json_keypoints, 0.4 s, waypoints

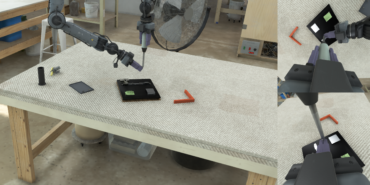R 446 -9 917, 72 43 -54, 51 -86 1, 2. L 461 0 1085, 0 1 -100, -100 0 0, 35. Base. Camera 1497 -1484 1663, -52 73 -45, 80 60 6
{"right": {"points": [359.2, -60.8, 981.3, 440.7, 0.0, 916.6, 451.8, -18.5, 916.7]}, "left": {"points": [460.7, -1.3, 1205.2, 433.7, 0.2, 1085.2, 488.2, 0.2, 1085.3]}, "base": [0.0, 0.0, 0.000]}

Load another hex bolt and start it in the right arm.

{"right": {"points": [359.5, -61.7, 978.6, 441.4, -1.3, 914.1, 451.8, -18.9, 914.2]}, "left": {"points": [460.8, -1.6, 1204.9, 450.7, 0.0, 1084.9, 471.1, 0.0, 1084.9]}, "base": [0.0, 0.2, 0.000]}
